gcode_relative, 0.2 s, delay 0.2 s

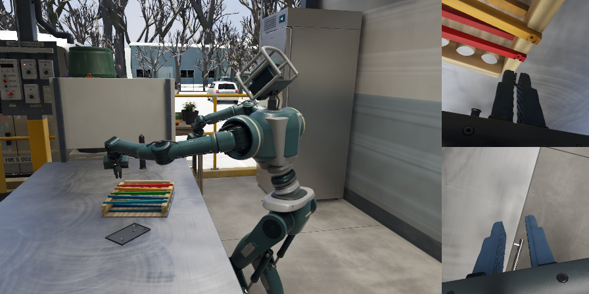R 637 -156 917, 36 -10 -93, -23 -97 1, 24. L 675 361 880, 36 -33 -87, 66 75 -1, 6. Base. Camera -654 1276 1387, 59 -78 -22, -80 -60 1

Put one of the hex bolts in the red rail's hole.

T2 G91 G1 X1.4 Y-1.2 Z-11.5 A0.0 B0.0 C0.0 S3.3
